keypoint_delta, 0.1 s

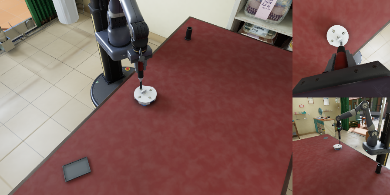R -29 764 795, 0 100 0, -92 0 -40, 31. Base. Camera 966, 0 78 62, 100 0 0

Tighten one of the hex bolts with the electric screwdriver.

R500502500471500488528500513 B500500500
